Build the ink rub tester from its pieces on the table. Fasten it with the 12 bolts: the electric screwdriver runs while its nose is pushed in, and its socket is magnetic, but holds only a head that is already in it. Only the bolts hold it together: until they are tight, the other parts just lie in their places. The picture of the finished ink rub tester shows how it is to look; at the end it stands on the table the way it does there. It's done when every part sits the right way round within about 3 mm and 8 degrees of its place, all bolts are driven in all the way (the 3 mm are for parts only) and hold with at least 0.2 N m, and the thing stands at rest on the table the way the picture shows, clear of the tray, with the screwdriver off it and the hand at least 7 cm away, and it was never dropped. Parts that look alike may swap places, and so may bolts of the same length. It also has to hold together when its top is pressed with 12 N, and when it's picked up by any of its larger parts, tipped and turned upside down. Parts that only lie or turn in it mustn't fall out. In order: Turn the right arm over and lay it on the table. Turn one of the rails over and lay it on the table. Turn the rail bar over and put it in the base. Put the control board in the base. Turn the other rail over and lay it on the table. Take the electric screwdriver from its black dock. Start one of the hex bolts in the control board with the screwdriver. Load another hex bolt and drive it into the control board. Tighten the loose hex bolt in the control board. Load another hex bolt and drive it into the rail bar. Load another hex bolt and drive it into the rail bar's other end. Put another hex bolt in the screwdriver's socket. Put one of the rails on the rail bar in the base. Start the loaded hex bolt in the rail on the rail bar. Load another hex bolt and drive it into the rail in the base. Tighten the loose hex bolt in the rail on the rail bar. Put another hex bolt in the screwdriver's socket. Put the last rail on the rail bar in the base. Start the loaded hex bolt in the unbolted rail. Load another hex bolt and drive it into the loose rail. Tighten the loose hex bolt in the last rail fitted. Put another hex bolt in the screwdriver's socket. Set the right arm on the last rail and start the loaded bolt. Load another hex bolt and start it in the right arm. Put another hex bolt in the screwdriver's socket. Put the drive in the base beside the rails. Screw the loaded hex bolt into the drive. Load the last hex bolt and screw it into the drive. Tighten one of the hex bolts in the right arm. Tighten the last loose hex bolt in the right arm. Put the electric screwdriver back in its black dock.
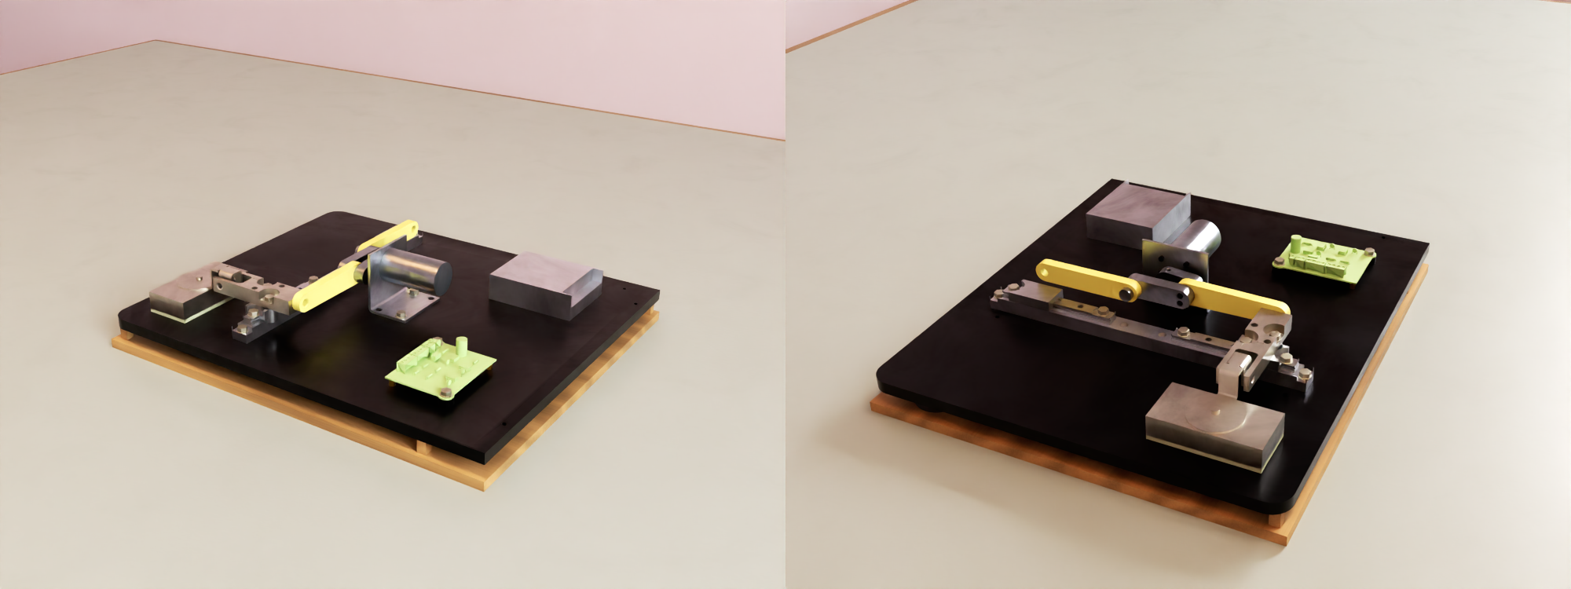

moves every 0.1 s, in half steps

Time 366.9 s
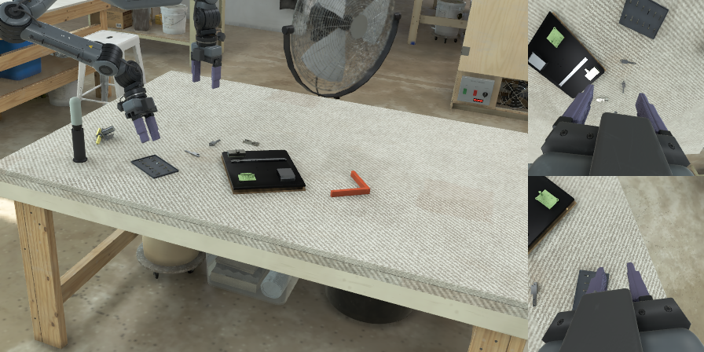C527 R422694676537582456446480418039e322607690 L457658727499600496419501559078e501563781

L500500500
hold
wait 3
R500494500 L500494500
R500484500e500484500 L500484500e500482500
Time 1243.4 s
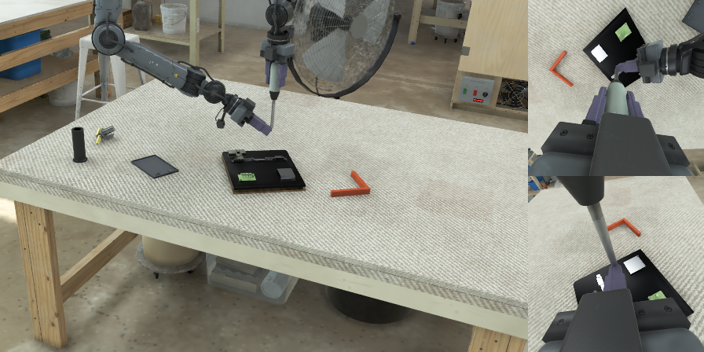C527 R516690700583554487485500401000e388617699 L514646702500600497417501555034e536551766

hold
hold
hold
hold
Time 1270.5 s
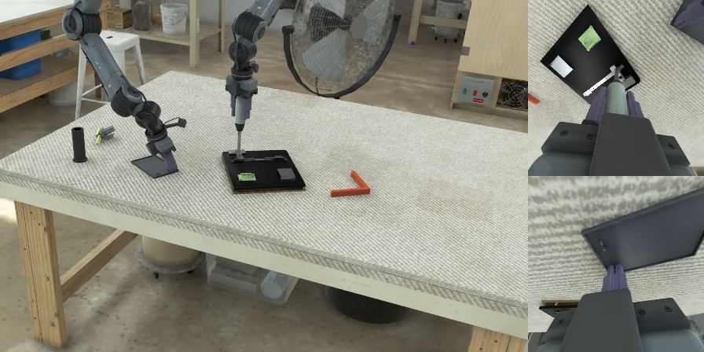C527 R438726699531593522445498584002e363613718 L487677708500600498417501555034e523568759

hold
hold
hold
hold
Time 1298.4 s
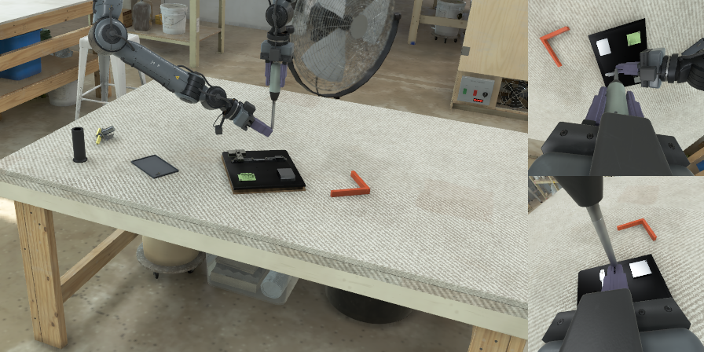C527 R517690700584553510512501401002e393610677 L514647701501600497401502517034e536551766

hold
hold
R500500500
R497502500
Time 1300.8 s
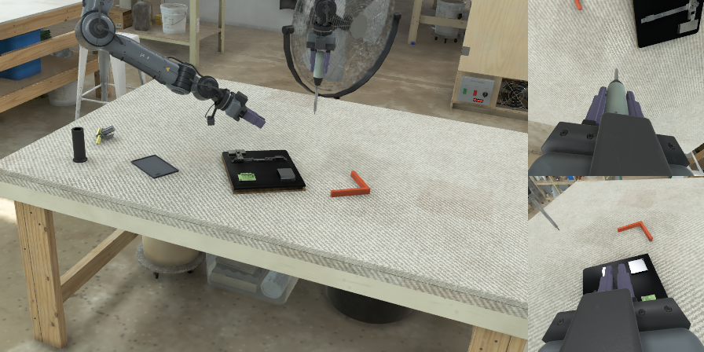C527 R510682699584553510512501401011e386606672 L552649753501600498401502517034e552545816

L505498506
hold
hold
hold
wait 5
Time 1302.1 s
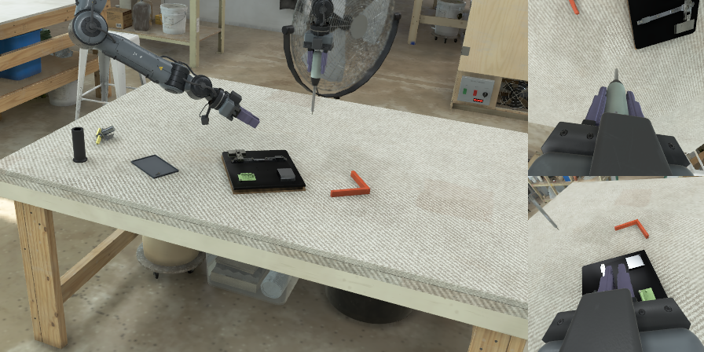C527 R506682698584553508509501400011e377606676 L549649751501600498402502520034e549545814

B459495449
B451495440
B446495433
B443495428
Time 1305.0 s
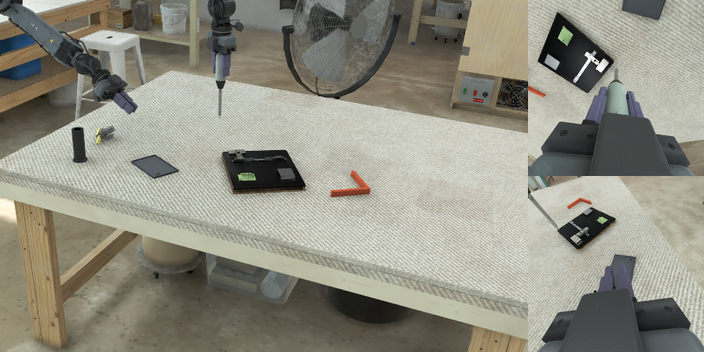C527 R403682710574553460452501412011e286606761 L469649731500600498429502571034e506545783

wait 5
R499502502500500500503
R492504510501496504500
R482512522501490509512
R467526536502484513500
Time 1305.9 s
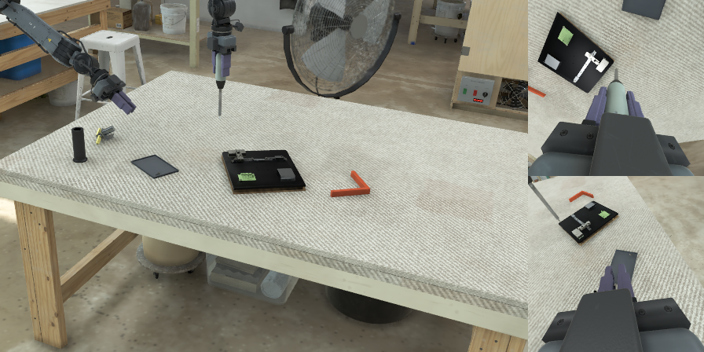C527 R401684714574557464457499410016e285605760 L469649731500600498429502571034e506545783

R456538551504480520523
R445544564506474525500
R437548570506470527511
R434550571505470529500
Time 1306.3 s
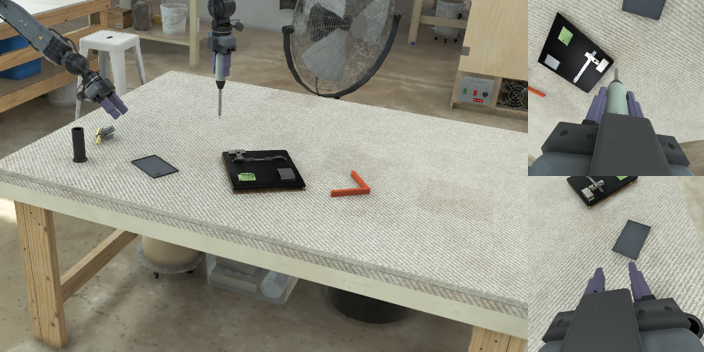C527 R387695729567572480476496403045e278601759 L469649730500600498429502571034e506545783

R436550574505470529511
R438546572506470527500
R437544570506470527508e490486484
R441542565506472525500
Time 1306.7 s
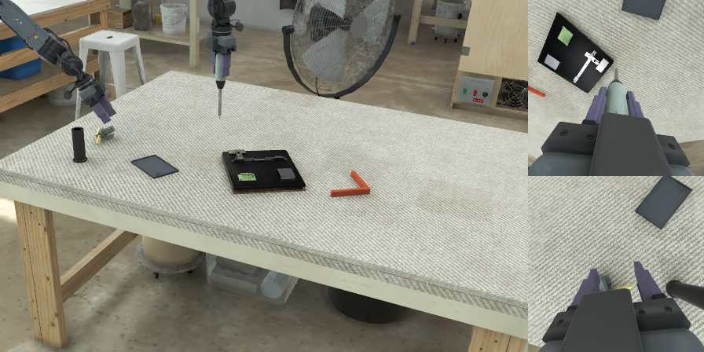C527 R373705745553585497499497400064e275598757 L469649731500600498429502571034e506545783

R451538551505478523503
R467526536503486516500
R480514521501492509500
R489506509
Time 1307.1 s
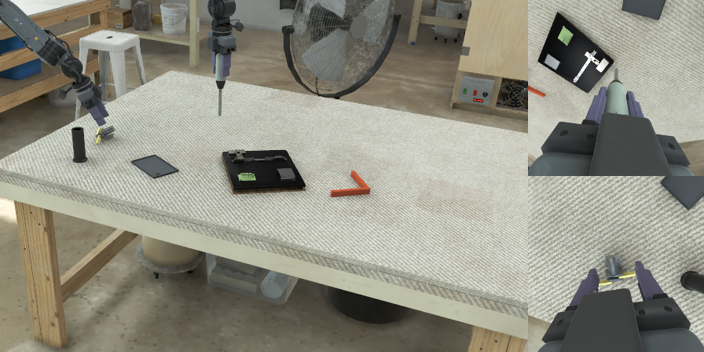C527 R366710752544590503509499400067e275598756 L469649731500600498429502571034e506545783

hold
R502500501
hold
hold
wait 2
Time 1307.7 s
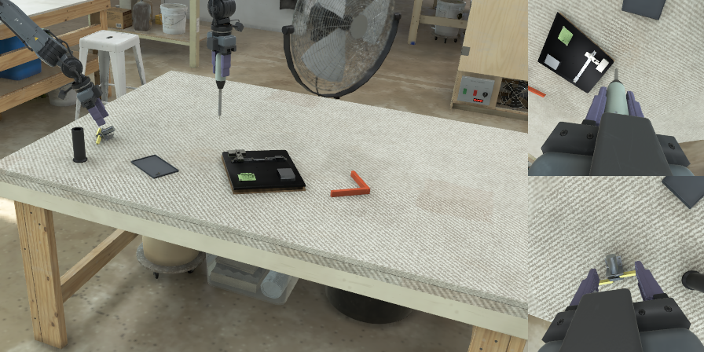C527 R366710752544590503509499400067e275598756 L469649731500600498429502571034e506545783

hold
hold
hold
hold
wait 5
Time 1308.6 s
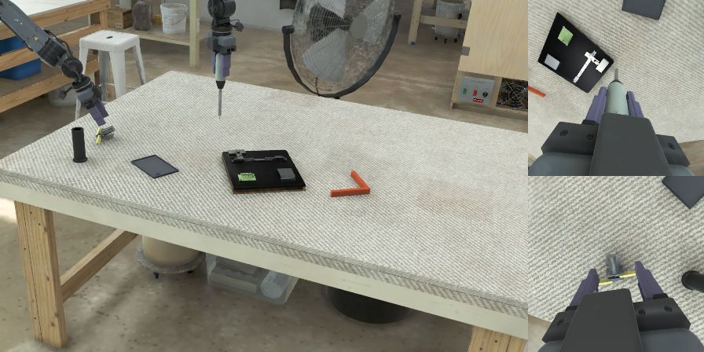C527 R366710752544590503509499400067e275598756 L469649731500600498429502571034e506545783

hold
hold
hold
hold
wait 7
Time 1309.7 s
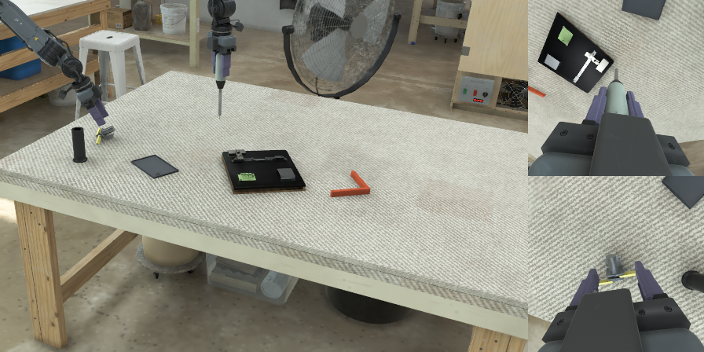C527 R366710752544590503509499400067e275598756 L469649731500600498429502571034e506545783

hold
hold
hold
hold
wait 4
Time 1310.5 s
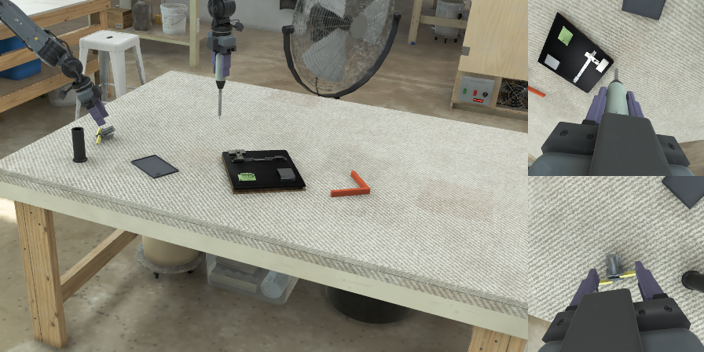C527 R366710752544590503509499400067e275598756 L469649731500600498429502571034e506545783

hold
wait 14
R499506504
R499512510500498500482
R504520512
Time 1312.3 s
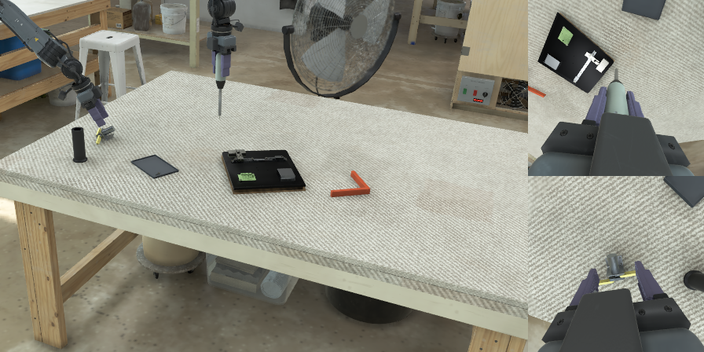C527 R366712753544590504510499400067e275598757 L469649731500600498429502571034e506545783

R511526510501500498465
R513528504
R512526502500500500468
R510520501
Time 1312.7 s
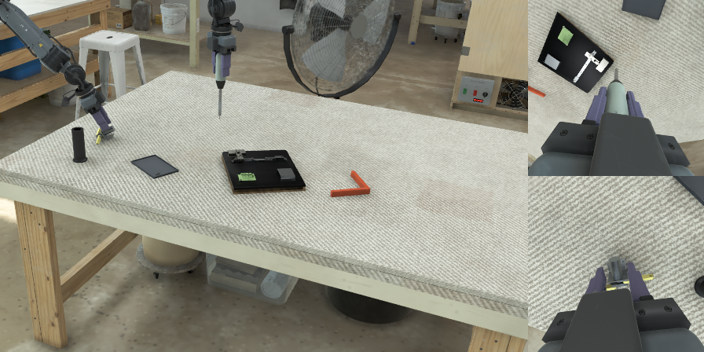C527 R368718754545589504510500400034e279602758 L469649731500600498429502571034e506545783

R508514501
R504512499
R504508499
R504506499
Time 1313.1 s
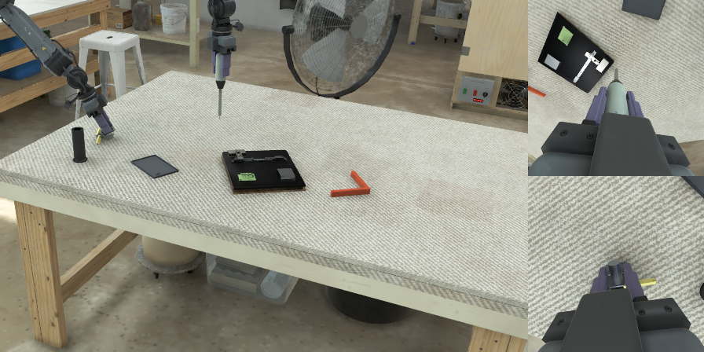C527 R369720755544589504510500400030e282603759 L469649731500600498429502571034e506545783

R504504501
R504502501
hold
hold
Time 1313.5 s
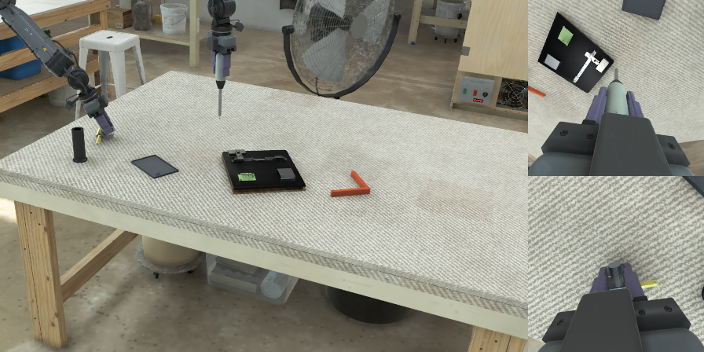C527 R370721755544589504510500400030e283604759 L469649731500600498429502571034e506545783

R501500498500500500470
hold
R500500500
hold
hold
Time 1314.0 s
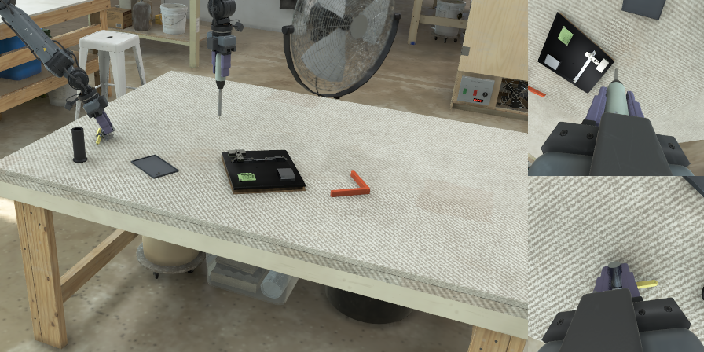C527 R370721755544589504510500400021e283604759 L469649731500600498429502571034e506545783

hold
hold
hold
hold
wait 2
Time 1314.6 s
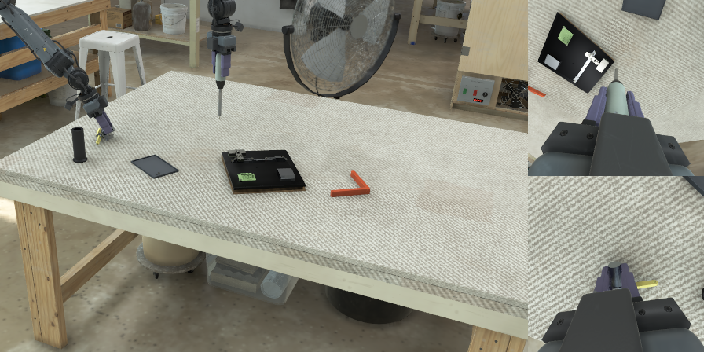C527 R370721755544589504510500400021e283604759 L469649731500600498429502571034e506545783

hold
hold
hold
hold
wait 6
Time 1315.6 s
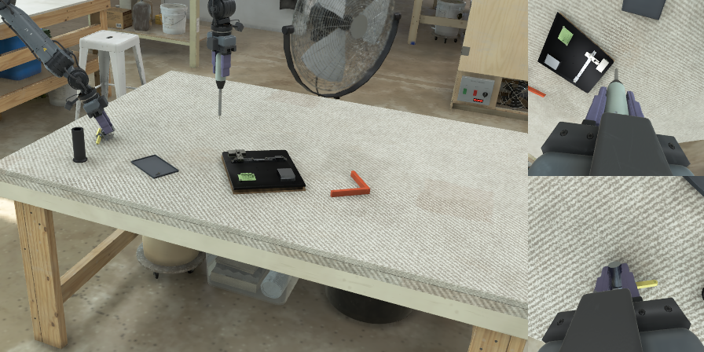C527 R370721755544589504510500400021e283604759 L469649731500600498429502571034e506545783

hold
hold
hold
hold
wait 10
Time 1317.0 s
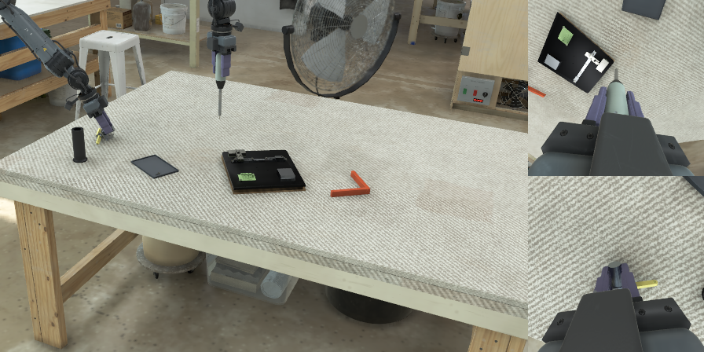C527 R370721755544589504510500400021e283604759 L469649731500600498429502571034e506545783

hold
hold
hold
hold
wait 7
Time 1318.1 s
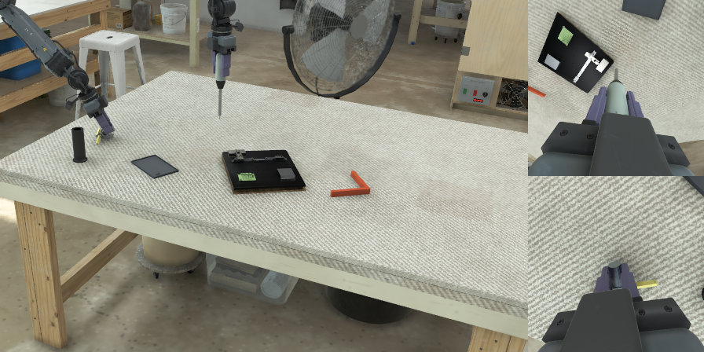C527 R370721755544589504510500400021e283604759 L469649731500600498429502571034e506545783

hold
hold
hold
hold
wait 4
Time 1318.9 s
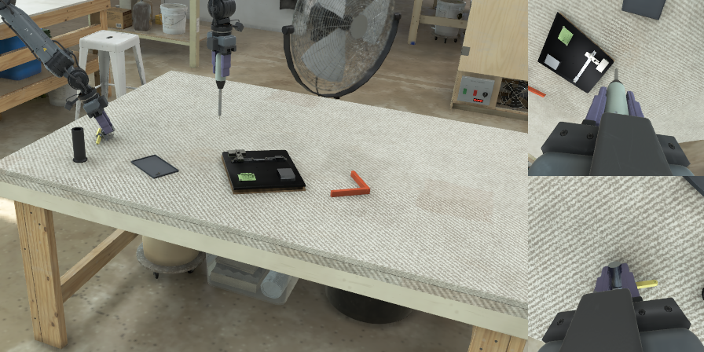C527 R370721755544589504510500400021e283604759 L469649731500600498429502571034e506545783

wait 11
R501496498
R500488500
R502474501
R500458500
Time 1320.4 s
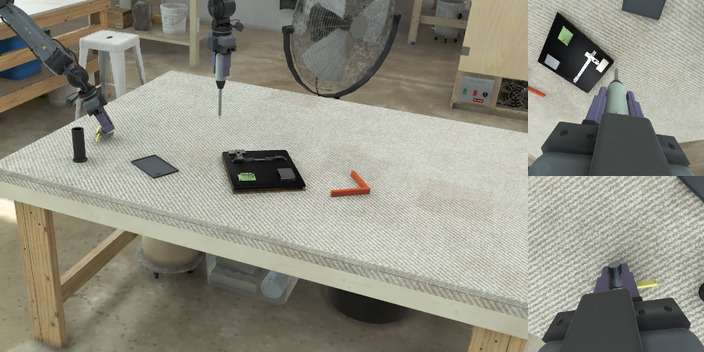C527 R370718755544590504510500400021e281603759 L469649731500600498429502571034e506545783

R501446498
R501436496
R503434499
R503436499
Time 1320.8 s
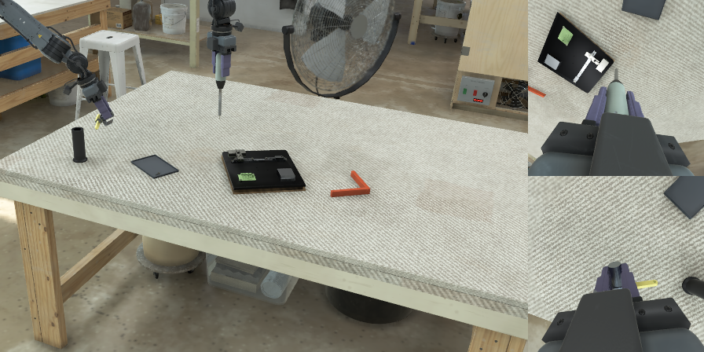C527 R370705755544590504510500400021e274598757 L469649731500600498429502571034e506545783

R502450501
R502466501e489486490
R501482503
hold
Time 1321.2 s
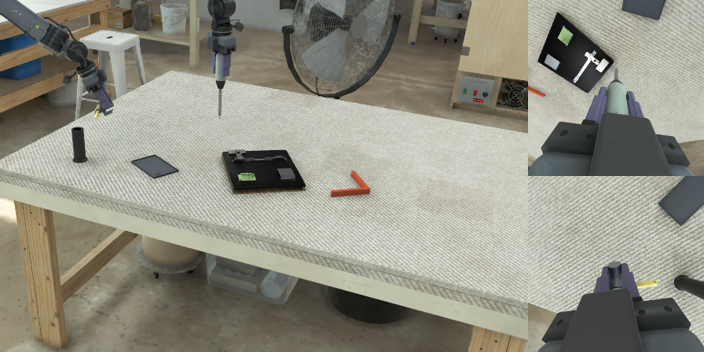C527 R370697755544590504510500400021e271595755 L469649731500600498429502571034e506545783

R500498500
hold
hold
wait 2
B503503501
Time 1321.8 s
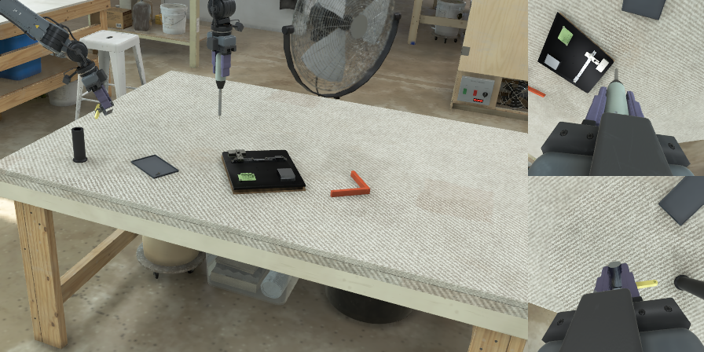C527 R370697755544589504510500400021e271595755 L469649731500600498429502571034e506545783

B508508503
B515514505
B522519507
B528524509
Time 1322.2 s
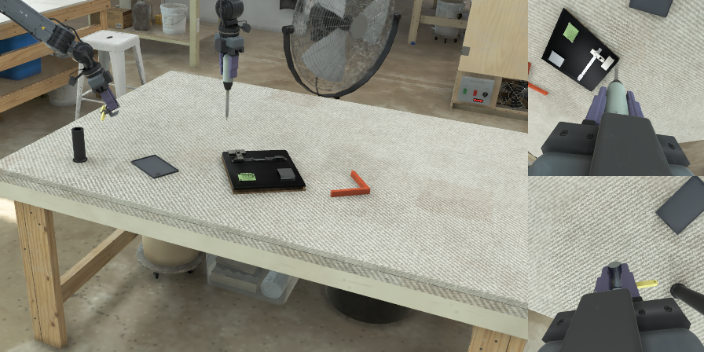C527 R378697751544589505511500401021e279595750 L477650728500600498428502570034e513545781

B532530511
B537535512
B541538513
B545541515
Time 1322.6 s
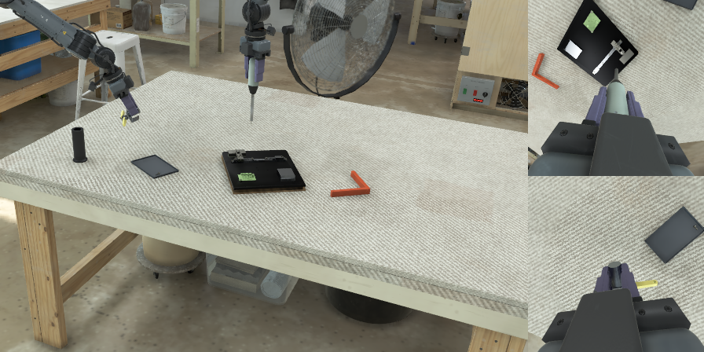C527 R400697741544589506515500401021e301595736 L500649721500600498426502567034e534545775

B547544516
B549546516
B550546516
B550546517
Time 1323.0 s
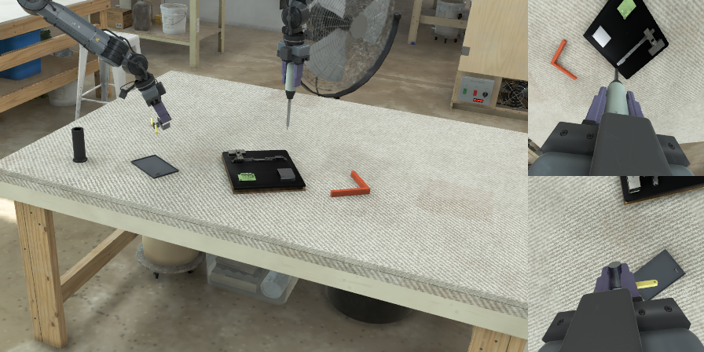C527 R426697730544589508519500402021e331595718 L527649715500600498423502564034e562545769

B550546517
B549546516
B546543515
B543540514
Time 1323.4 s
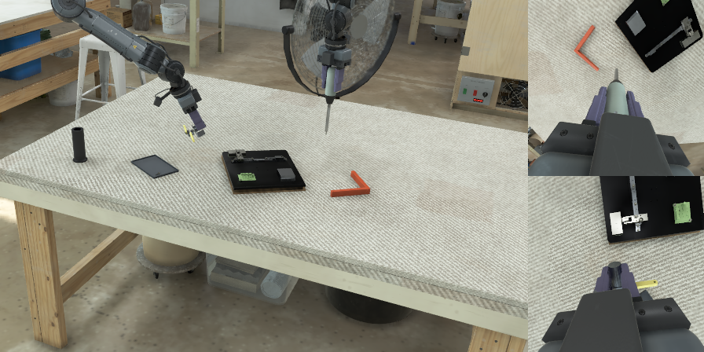C527 R461697717544589511524500403021e362595702 L562649708501600498420502559034e590545765

B540537513
B535533512
B530527510
B525522508
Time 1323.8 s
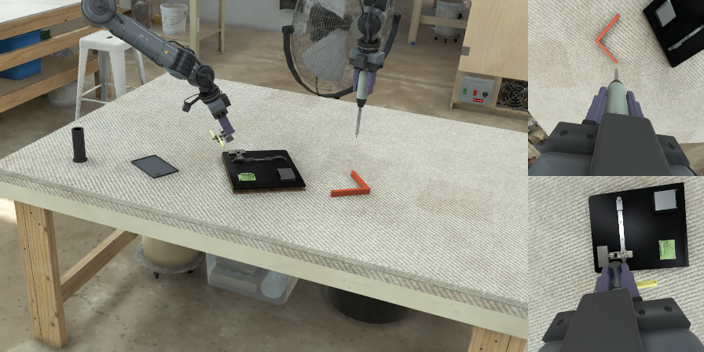C527 R484697710543589512528500404021e385595692 L585649704501600498417502556034e611545762

B519517506
B513512504
B506506502
hold
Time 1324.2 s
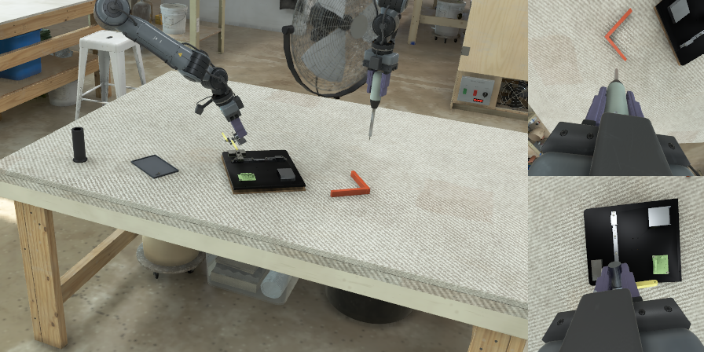C527 R492697707543589513529500404021e394595688 L594649703501600498417502555034e619545762

hold
hold
hold
hold
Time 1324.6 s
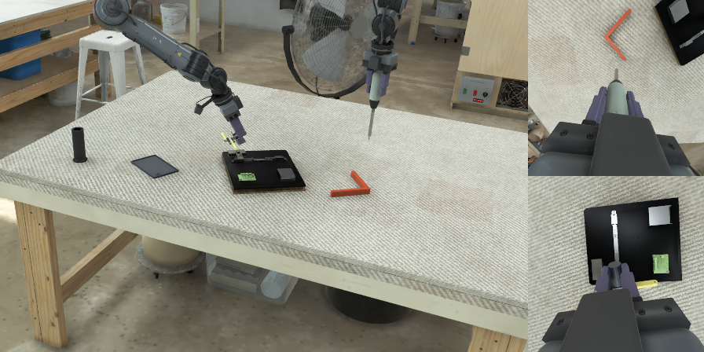C527 R491697707543589513529500404021e394595688 L593649703501600498417502555034e619545762

hold
hold
hold
hold
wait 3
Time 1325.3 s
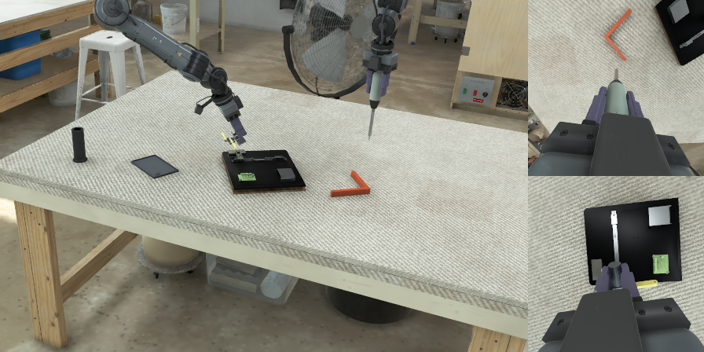C527 R492697707543589513529500404021e394595688 L593649703501600498417502555034e619545762

hold
hold
hold
R501500498500502500500
R502500497501508503500
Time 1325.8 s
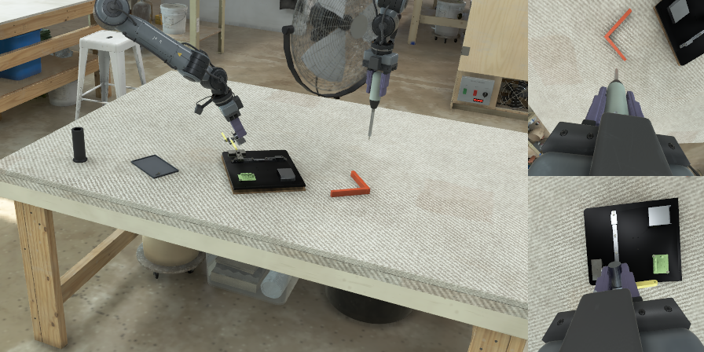C527 R492697707543589513529500404021e394595688 L593649703501600498417502555034e619545762

R507502495502516504500
R514504492505528507500
R519506488507538511500
R522506485506546513500
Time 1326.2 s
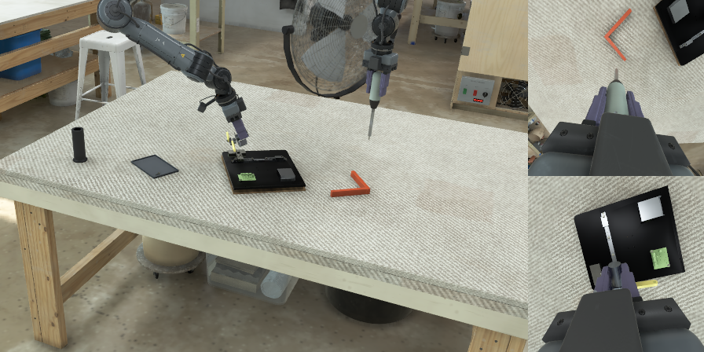C527 R494698706540591508509505400021e396597690 L593649703501600498417502555034e619545762

R522506485507550516500
R524506486508552514500
R525508484508552514500
R521510484507552516500
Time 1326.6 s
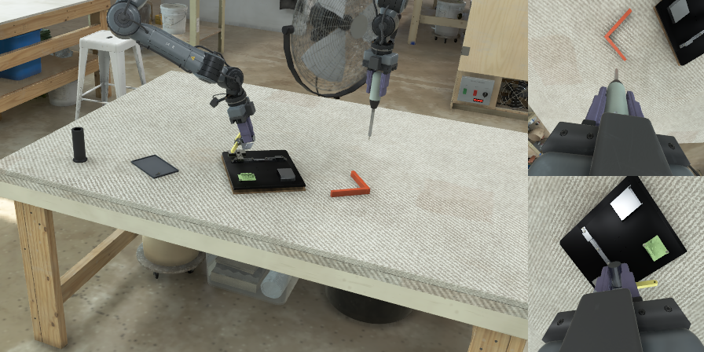C527 R498700703531595499469509405021e402604696 L593649703501600498417502555034e619545762

R522506485508552514500
R521506487510552515500
R521506487508552514500
R522506485507552516500e549526535
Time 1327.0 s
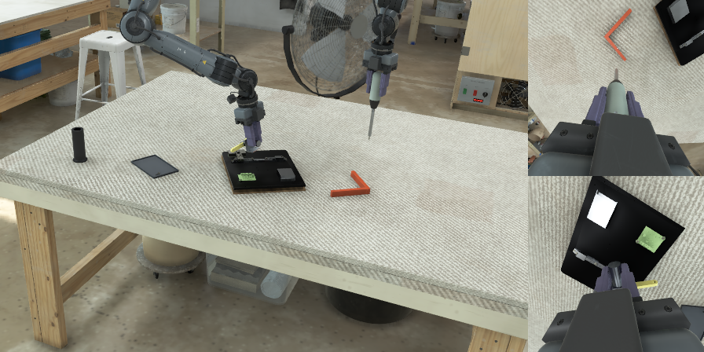C527 R503702700519598496433510426021e411610704 L593649703501600498417502555034e619545762

R522508485507552516500
R523508483508552514500
R521508487508550514500
R520506489508548514500
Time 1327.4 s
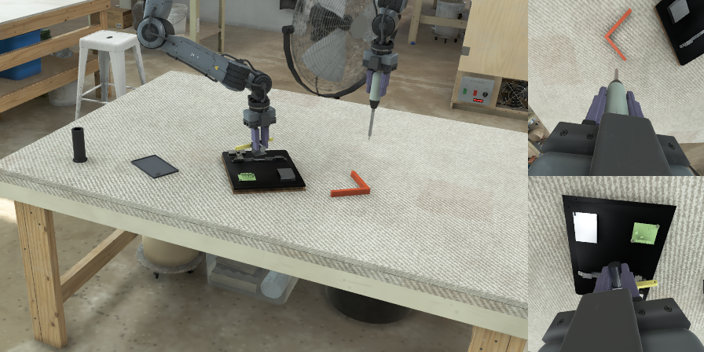C527 R507704697506600497409504459021e423615713 L593649703501600498417502555034e619545762

R518512492507540511500
R512524495505526507500
R507530495500514504500
R504526498
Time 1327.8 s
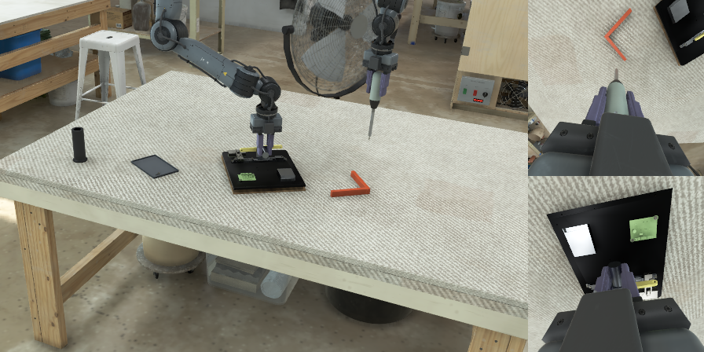C527 R510708697499600500402499480021e432616715 L593649703501600498417502555034e619545762

R501516498
R498508499
hold
R501498498503500499500
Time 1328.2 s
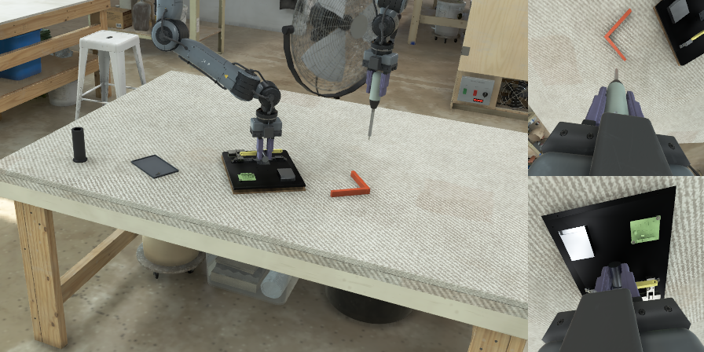C527 R510711696499600500402499480021e432616714 L593649703501600498417502555034e619545762

hold
hold
hold
hold
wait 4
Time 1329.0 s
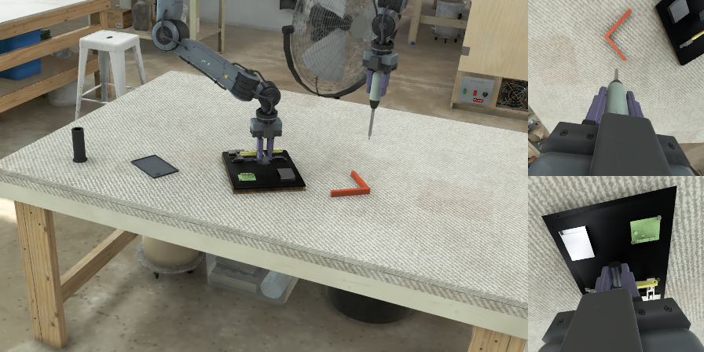C527 R510711696499600501402500480021e433616715 L593649703501600498417502555034e619545762

hold
hold
hold
hold
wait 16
